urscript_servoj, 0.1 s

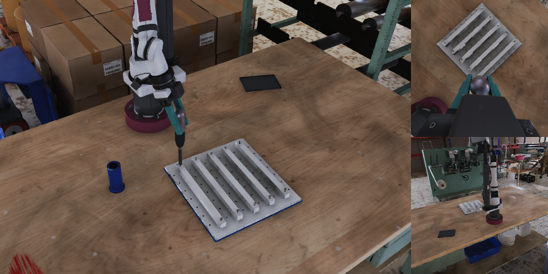R joints 23 -1 135 16 46 -93, 293 -48 190, 27 21 -94, 59 -81 0, 34. Camera 1101 -553 968, -61 45 -65, 57 82 3
servoj([0.4099, -0.0180, 2.3535, 0.2808, 0.8002, -1.6149])
rq_move(147)

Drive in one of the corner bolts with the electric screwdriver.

servoj([0.4099, -0.0135, 2.3573, 0.2887, 0.7916, -1.6188])
rq_move(255)
